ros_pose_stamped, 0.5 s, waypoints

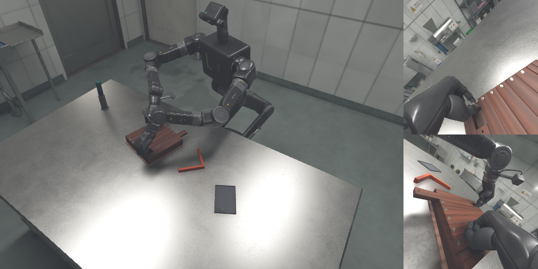R 572 75 36, 22 28 -93, 60 72 36, 0, tips 34 68 98, 21 43 63, 5 40 64, -10 38 59, -22 37 55. L 720 222 57, 0 0 -100, -100 -9 0, 0, tips 14 -37 124, 17 -53 126, 7 -45 70, -10 -41 62, -22 -41 56. Base. Camera 1042 1152 1059, -43 -59 -68, -81 59 1
right_pose: {position: {x: 0.5721, y: 0.0746, z: 0.0363}, orientation: {x: 0.335, y: 0.924, z: 0.173, w: 0.055}}
right_gripper: {position: 0.0000}
right_thumb: {thumb_x: 0.0340, thumb_y: 0.0677, thumb_z: 0.0983}
right_index: {index_x: 0.0207, index_y: 0.0425, index_z: 0.0633}
right_middle: {middle_x: 0.0050, middle_y: 0.0401, middle_z: 0.0642}
right_ring: {ring_x: -0.0101, ring_y: 0.0378, ring_z: 0.0588}
right_little: {little_x: -0.0219, little_y: 0.0375, little_z: 0.0546}
left_pose: {position: {x: 0.7201, y: 0.2218, z: 0.0574}, orientation: {x: 0.740, y: -0.673, z: -0.001, w: 0.000}}
left_gripper: {position: 0.0000}
left_thumb: {thumb_x: 0.0142, thumb_y: -0.0370, thumb_z: 0.1243}
left_index: {index_x: 0.0175, index_y: -0.0535, index_z: 0.1258}
left_middle: {middle_x: 0.0067, middle_y: -0.0449, middle_z: 0.0697}
left_ring: {ring_x: -0.0102, ring_y: -0.0414, ring_z: 0.0624}
left_little: {little_x: -0.0215, little_y: -0.0409, little_z: 0.0561}
base: {forward: 0.0000, left: 0.0000, turn_left: 0.000}

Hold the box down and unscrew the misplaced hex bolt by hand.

right_pose: {position: {x: 0.5718, y: 0.0716, z: 0.0184}, orientation: {x: 0.337, y: 0.925, z: 0.163, w: 0.059}}
right_thumb: {thumb_x: 0.0319, thumb_y: 0.0567, thumb_z: 0.1080}
right_index: {index_x: 0.0208, index_y: 0.0419, index_z: 0.0638}
right_middle: {middle_x: 0.0050, middle_y: 0.0401, middle_z: 0.0640}
right_ring: {ring_x: -0.0102, ring_y: 0.0378, ring_z: 0.0593}
right_little: {little_x: -0.0216, little_y: 0.0374, little_z: 0.0545}
left_pose: {position: {x: 0.7210, y: 0.2216, z: 0.0581}, orientation: {x: 0.740, y: -0.673, z: 0.000, w: 0.000}}
left_gripper: {position: 0.0015}
left_thumb: {thumb_x: 0.0068, thumb_y: -0.0349, thumb_z: 0.1243}
left_index: {index_x: 0.0237, index_y: -0.0559, index_z: 0.1256}
left_middle: {middle_x: 0.0067, middle_y: -0.0449, middle_z: 0.0689}
left_ring: {ring_x: -0.0103, ring_y: -0.0414, ring_z: 0.0625}
left_little: {little_x: -0.0212, little_y: -0.0409, little_z: 0.0556}
